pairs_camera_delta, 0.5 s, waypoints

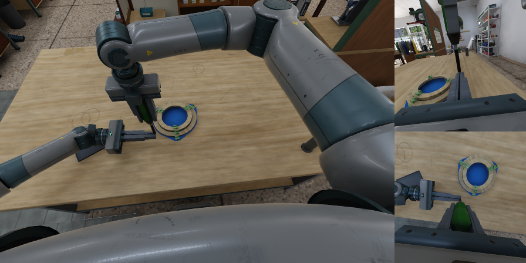R -166 -48 566, -2 48 88, 99 -9 7, 34. L -178 15 678, 98 -3 17, 11 86 -50, 2. Camera 680, 0 -50 -86

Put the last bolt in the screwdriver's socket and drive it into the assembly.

R: position x=+1 y=-3 z=-6 rotation rx=-0.3 ry=+0.1 rz=-0.1 grip=-10 | L: position x=+0 y=-1 z=-1 rotation rx=+0.0 ry=+0.4 rz=-0.3 grip=-2
